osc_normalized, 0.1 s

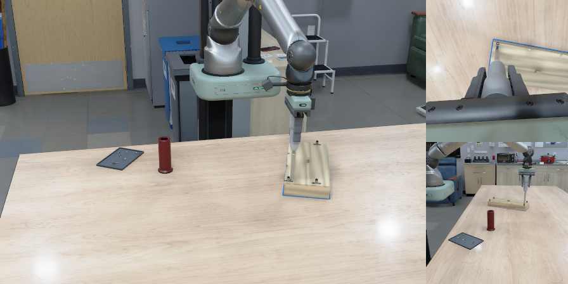R 689 70 188, -1 -2 -100, -99 10 1, 35. Base. Camera 2040 -420 771, -90 17 -39, 19 98 0

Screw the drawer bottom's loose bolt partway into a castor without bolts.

[-0.004, 0.000, -0.002, -0.002, -0.006, -0.247, 0.54, 0.000, 0.000, 0.000]
